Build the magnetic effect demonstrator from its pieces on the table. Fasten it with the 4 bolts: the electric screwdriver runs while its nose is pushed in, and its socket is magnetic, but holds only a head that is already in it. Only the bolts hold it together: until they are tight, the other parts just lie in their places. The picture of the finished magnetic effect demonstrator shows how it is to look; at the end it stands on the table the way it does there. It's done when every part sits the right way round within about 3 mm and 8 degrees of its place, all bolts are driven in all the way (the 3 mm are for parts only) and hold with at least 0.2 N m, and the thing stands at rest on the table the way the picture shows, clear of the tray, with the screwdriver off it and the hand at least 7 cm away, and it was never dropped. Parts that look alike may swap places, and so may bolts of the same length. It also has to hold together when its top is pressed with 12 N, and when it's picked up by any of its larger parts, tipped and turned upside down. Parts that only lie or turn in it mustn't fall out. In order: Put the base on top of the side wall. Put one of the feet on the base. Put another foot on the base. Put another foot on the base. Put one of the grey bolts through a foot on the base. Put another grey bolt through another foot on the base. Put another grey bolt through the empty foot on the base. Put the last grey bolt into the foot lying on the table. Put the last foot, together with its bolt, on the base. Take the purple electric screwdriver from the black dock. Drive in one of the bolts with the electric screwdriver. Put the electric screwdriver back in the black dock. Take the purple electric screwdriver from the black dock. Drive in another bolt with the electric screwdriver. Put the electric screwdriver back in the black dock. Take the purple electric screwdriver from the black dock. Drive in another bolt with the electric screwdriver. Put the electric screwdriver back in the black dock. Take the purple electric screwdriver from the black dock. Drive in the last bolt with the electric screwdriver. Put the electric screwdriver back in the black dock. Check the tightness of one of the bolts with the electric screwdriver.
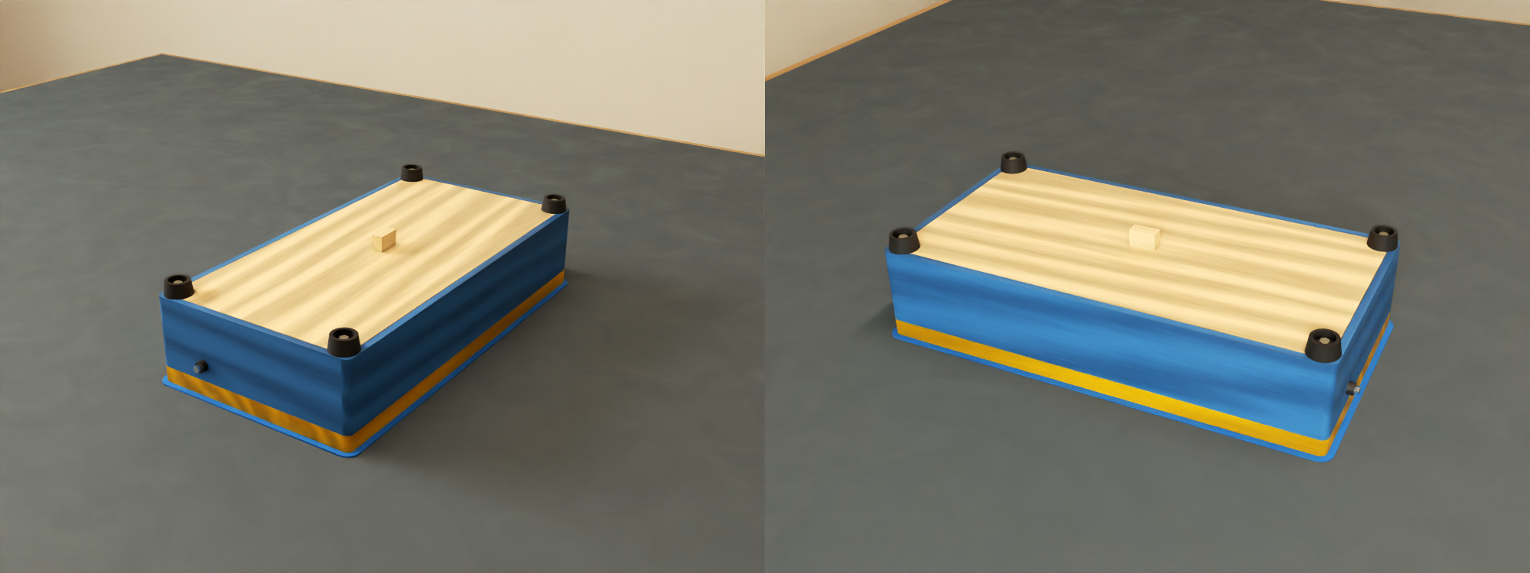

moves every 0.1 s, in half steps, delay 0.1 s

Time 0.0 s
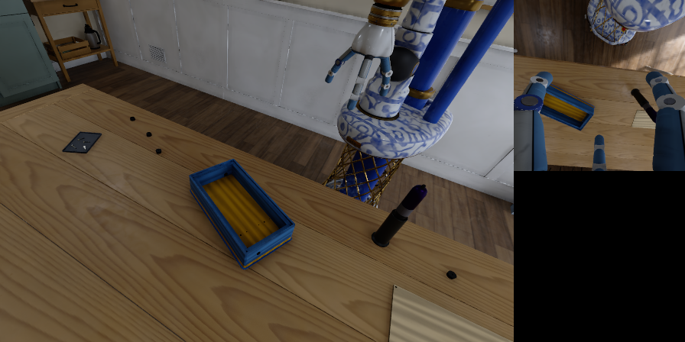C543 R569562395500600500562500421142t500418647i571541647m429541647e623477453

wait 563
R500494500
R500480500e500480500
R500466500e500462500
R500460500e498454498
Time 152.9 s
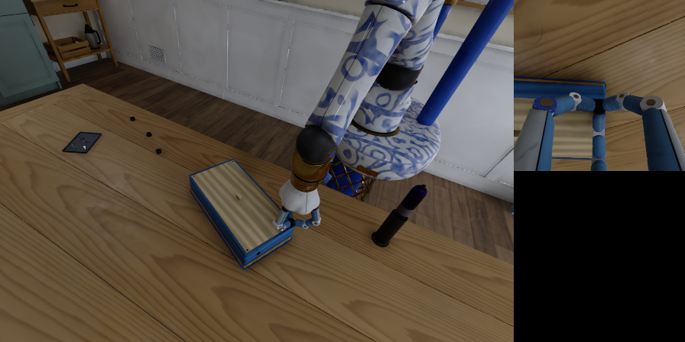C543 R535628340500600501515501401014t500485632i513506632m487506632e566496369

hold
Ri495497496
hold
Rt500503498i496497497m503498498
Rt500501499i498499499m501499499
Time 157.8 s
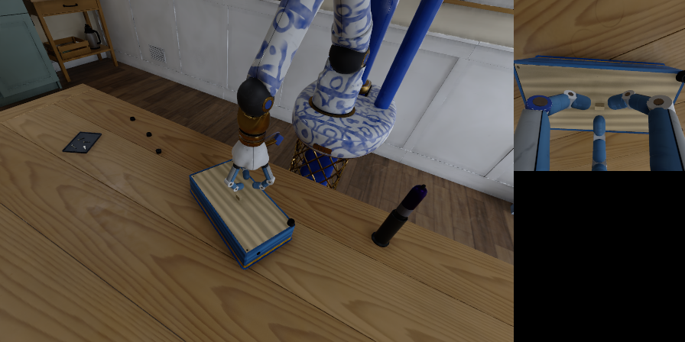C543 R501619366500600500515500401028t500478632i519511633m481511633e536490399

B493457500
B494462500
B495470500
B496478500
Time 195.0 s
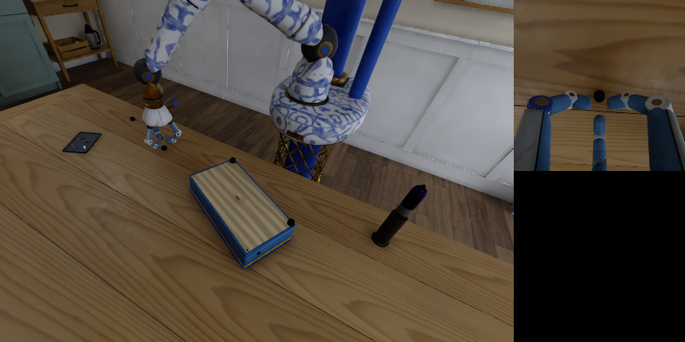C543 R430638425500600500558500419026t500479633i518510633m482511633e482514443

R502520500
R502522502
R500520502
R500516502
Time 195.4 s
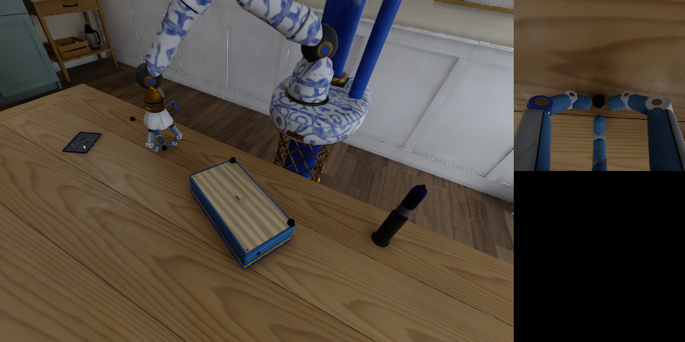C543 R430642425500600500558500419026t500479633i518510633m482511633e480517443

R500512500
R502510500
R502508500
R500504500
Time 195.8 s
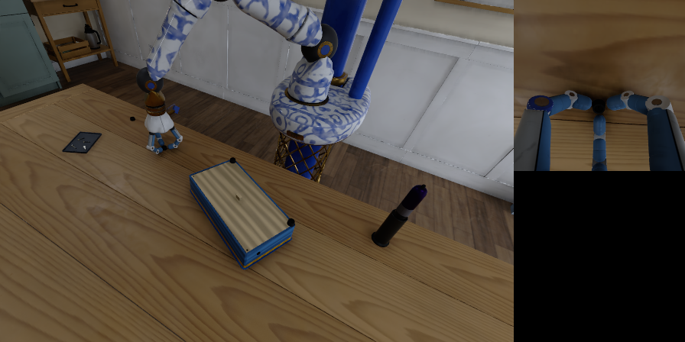C543 R431644425500600500558500419026t500479633i518510633m482511633e480518442

hold
hold
Rt500504500i497499500m502498500
Rt500506500i496498500m504497500
Ri496497500
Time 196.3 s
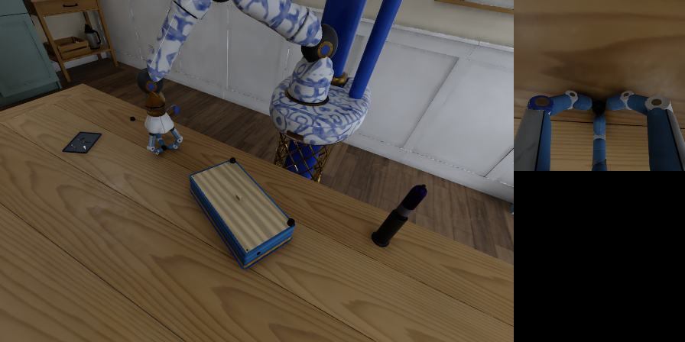C543 R430644425500600500558500419021t500482633i516509633m483509633e480518442

Rt500504500i496497500m505498500
Rt500504500i496497500m505498500
Rt500499500i498499500m501500500
Rt500501499i497499498m503498498
Rt500503497i494497495m505496495
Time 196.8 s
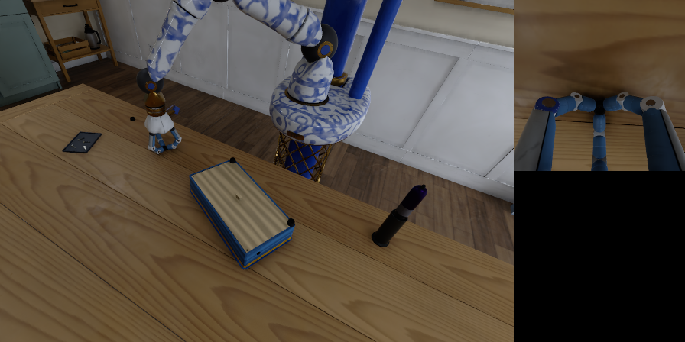C543 R430644425500600500558500419015t500485633i513507634m486508634e480518442

hold
hold
Ri496498497
hold
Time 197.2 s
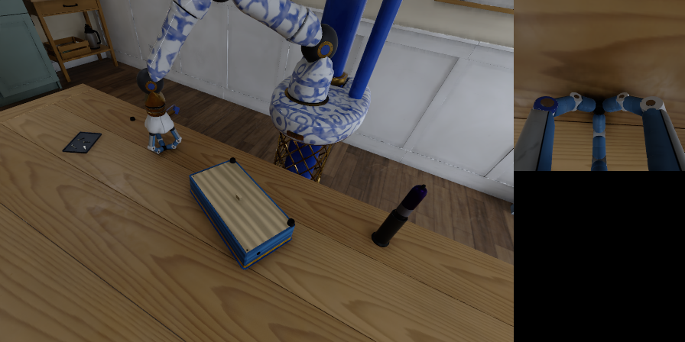C543 R430644425500600500558500419014t500485632i513507632m487507632e480518442

Ri496497497
hold
Rm505497497
hold
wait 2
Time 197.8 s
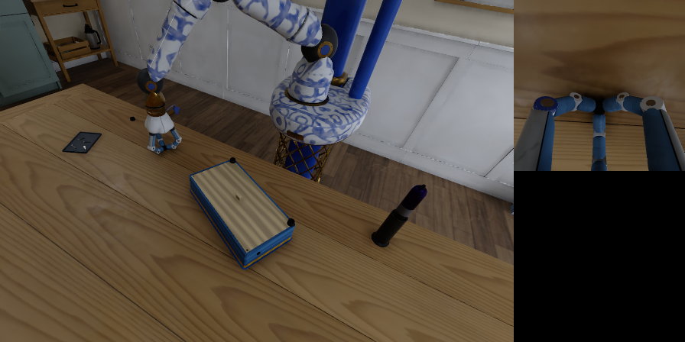C543 R430644425500600500558500419014t500485632i513507632m487507632e480518442

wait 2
R500488498
R500472496
R512452485
R523438470
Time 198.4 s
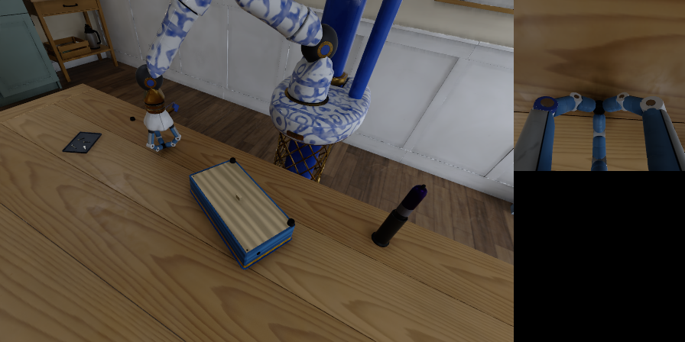C543 R431639424500600500558500419014t500485632i513507632m487507632e482514442

R533428455
R540428446500502498500
R549436437
R554450429500502498500
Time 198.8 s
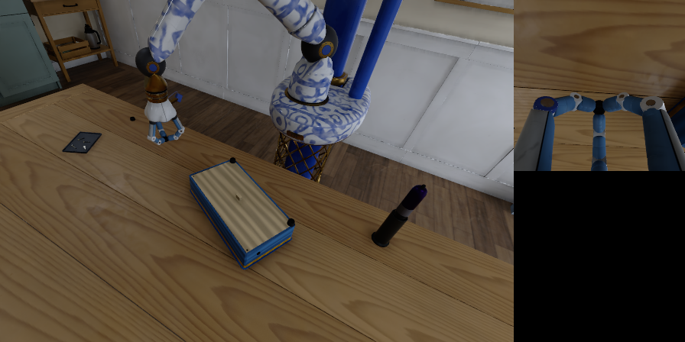C543 R439624413500600500557500418014t500485632i513507632m487507632e491502437

R558468422500502498500e543472452
R561484420
R561492418500502500500
R561494418
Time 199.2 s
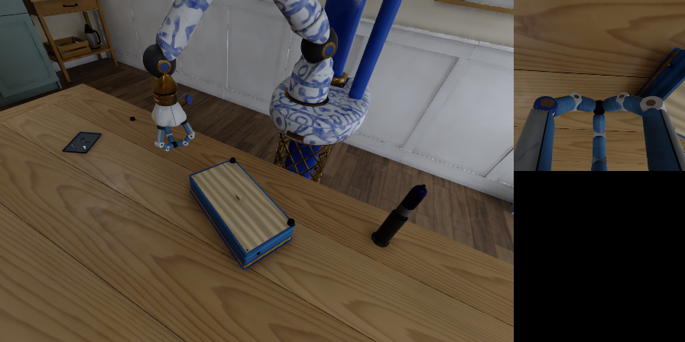C543 R452620395500600500556500417014t500485632i513507632m487507632e499498427

R561496416500502498500
R563498414500502498500
R565500414m504497497
R565498414500502500500
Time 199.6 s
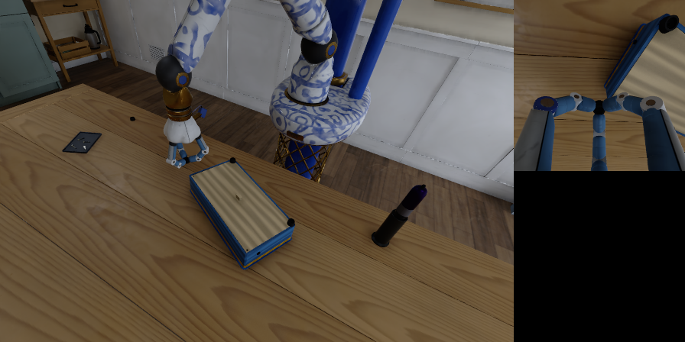C543 R465619377500600501555500417014t500485632i513507632m487507632e506497417

R565496414
R567496416498502500500
R565498418498502500500
R565500418
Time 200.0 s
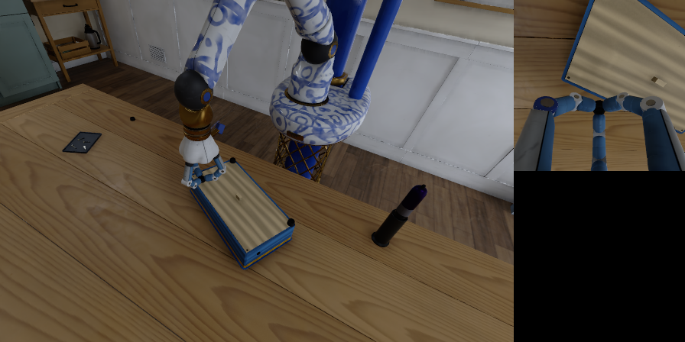C543 R479618359500600500554500416014t500485632i513507632m487507632e513499407

R563500416500502500500
R561498416
R559496418498502500500
R561494416498502500500
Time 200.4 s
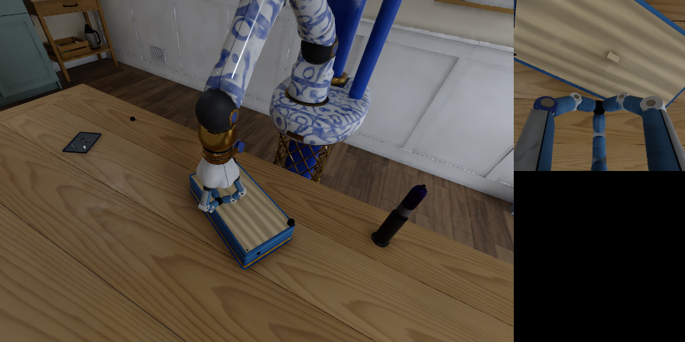C543 R492618341500600501553500415014t500485632i513507632m487507632e520504398

R561496420
R556500425500502500500
R547506438i496497497
R535510453498502500500
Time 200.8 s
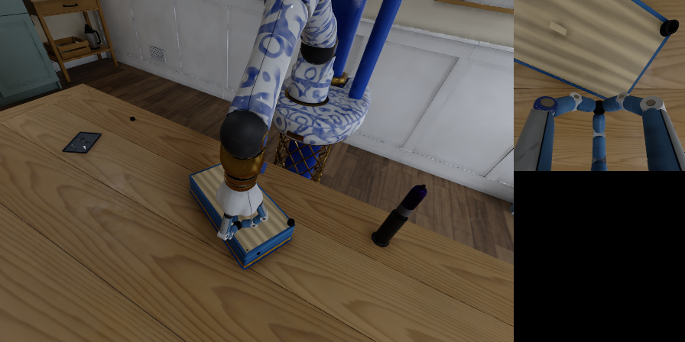C543 R503618325500600501551501414014t500485632i513507632m487507632e526511389

R524510466
R516510478
R509508489
hold
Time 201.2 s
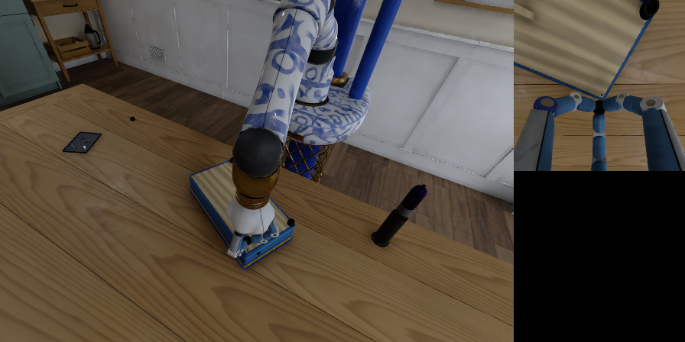C543 R507621320500600500551500414014t500485632i513507632m487507632e528515386

hold
hold
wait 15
R500508498
R500522498t500504497
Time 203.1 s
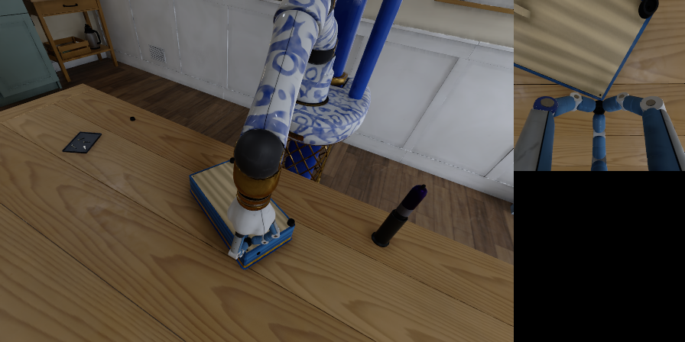C543 R507621320500600500551500414014t500485632i513507632m487507632e528515386

R500528498
R502526500
R502520500
R502516500
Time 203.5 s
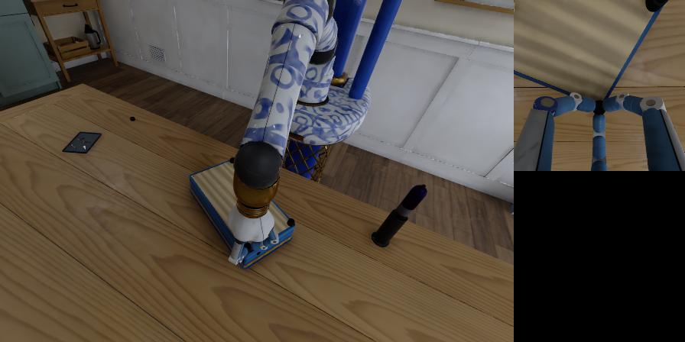C543 R507627320500600500551500414014t500485632i513507632m487507632e528518384

R500510500
hold
hold
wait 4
R500500500t500502499i498498499m502498499
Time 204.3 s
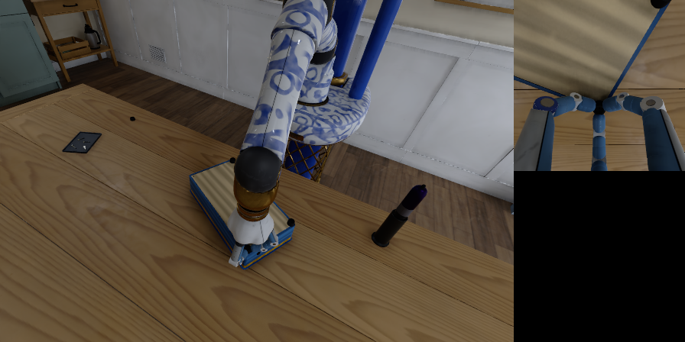C543 R507628320500600500551500414014t500485632i513507632m487507632e527519384

Rt500500501i499500500m501500500
Rt500499500i501501500m499501500
Rt500498500i502501500m498501500
Rt500497499i502501499
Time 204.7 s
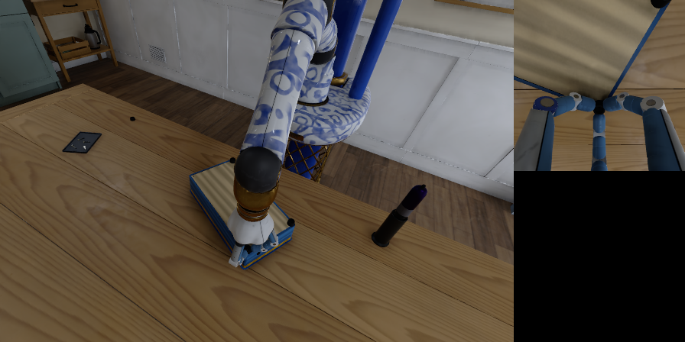C543 R507628320500600500551500414016t500484632i514507633m486508633e527519384

Ri502501500m498501500
Rt500498500i502501500
Ri502501500m499501500
Rt500496500i504503500m497502500
Rm497502500
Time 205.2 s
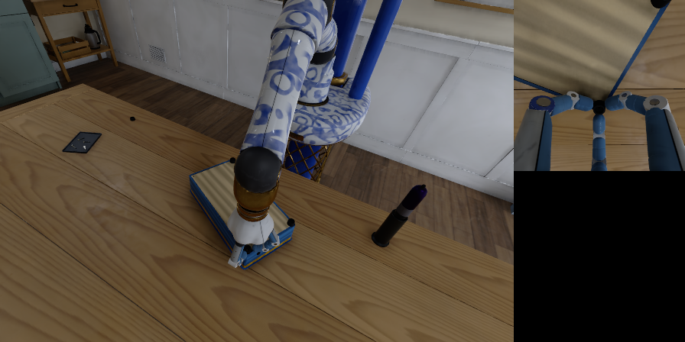C543 R507628320500600500551500414022t500481632i517509632m484509633e527519384

Rt500497500
hold
R500494500
R502486500
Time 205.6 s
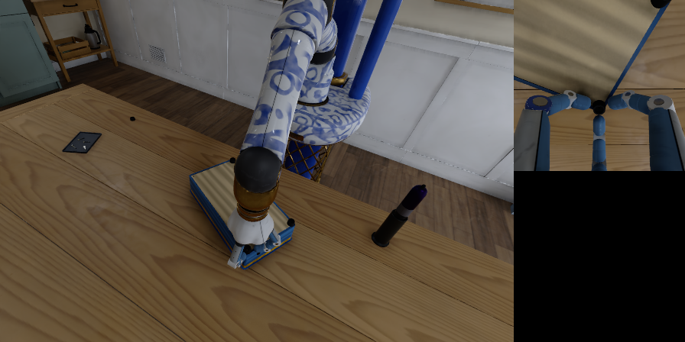C543 R507628320500600500551500414028t500478632i519511632m481510633e527519384

R502474502
R500464500
R500464500
R500470500
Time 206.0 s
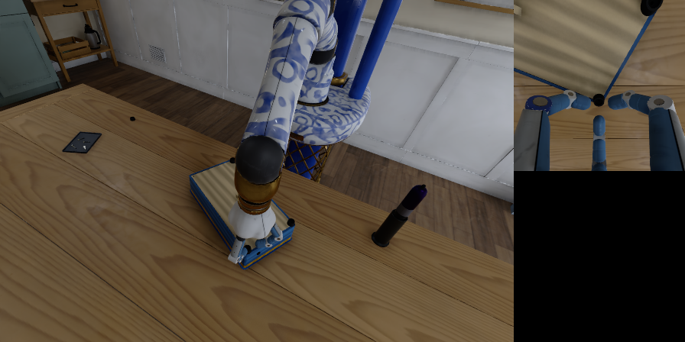C543 R508621320500600500551500414028t500478632i519511632m481511633e528515386

R500482502
R500492502
hold
hold
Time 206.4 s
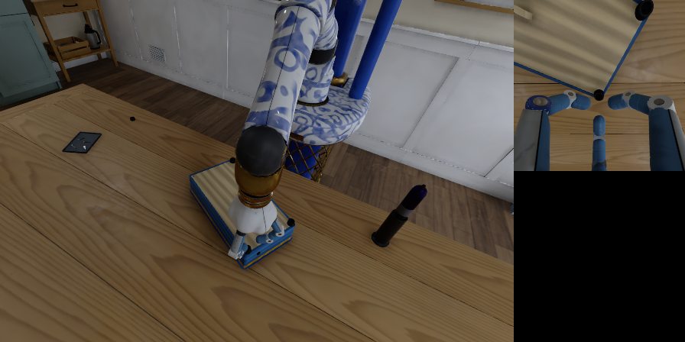C543 R508619320500600500551500414028t500478632i519511632m481511633e528514387

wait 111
B500499500
B502494500
B504484500
B507472500
B510462500
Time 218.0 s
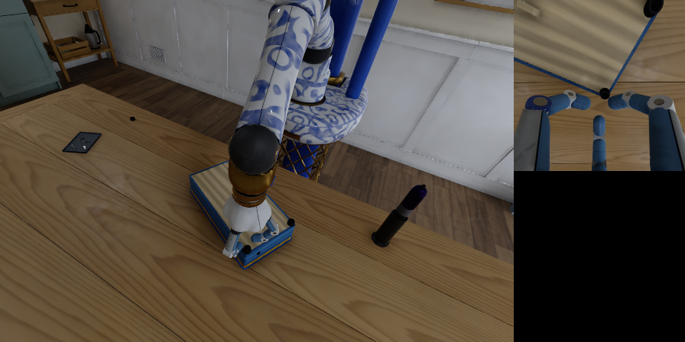C543 R501619321500600500551500414028t500478632i519511632m481511633e522514388

B512453500
B514445500
B515439500
B516436500
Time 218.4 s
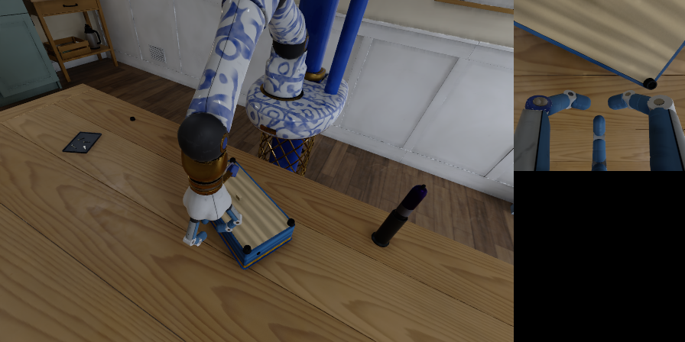C543 R479619327500600500551500414028t500478632i519511632m481511633e499514394

B517436500
B517437500
B515440500
B513447500
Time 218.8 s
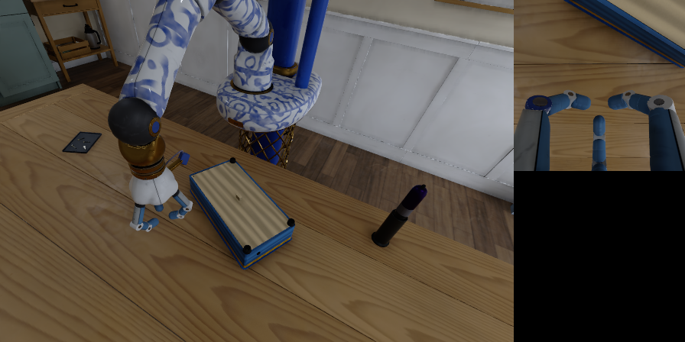C543 R452619334500600500551500414028t500478632i519511632m481511633e473514401

B512455500
B509466500
B506477500
B503488500
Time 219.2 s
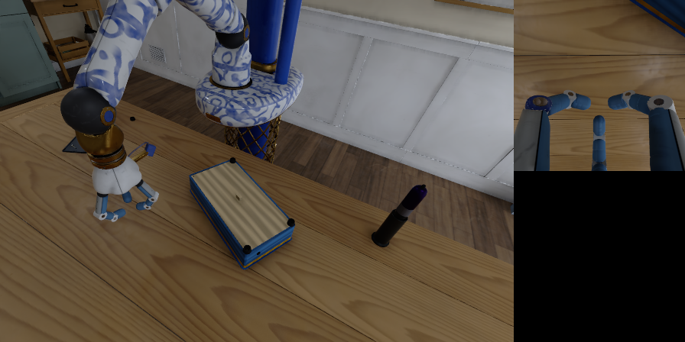C543 R437619338500600500551500414028t500478632i519511632m481511633e458514405

hold
hold
hold
hold
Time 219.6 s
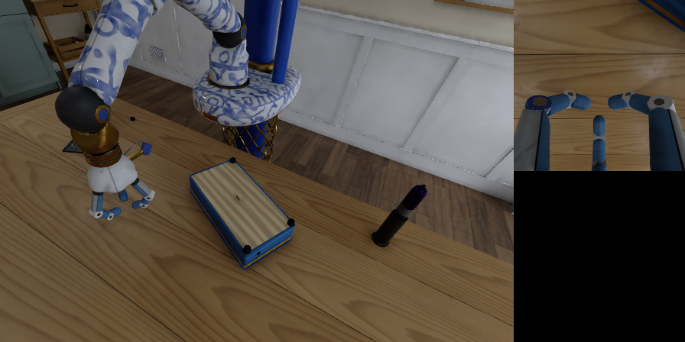C543 R436619339500600500551500414028t500478632i519511632m481511633e457514405

hold
hold
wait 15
R498500504t500504500i497499500m503499500
R486502515t500505500i496498500m505498500
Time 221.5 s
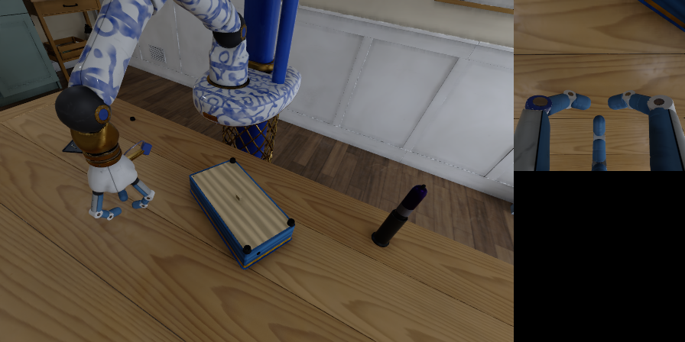C543 R436619339500600500551500414028t500478632i519511632m481511633e457513405

R473504527500502500500
R457506548t500504500i496497500m504497500
R443508562500502500500i496497500m503498500
R434506572500504500500t500501501i499499500m500499500
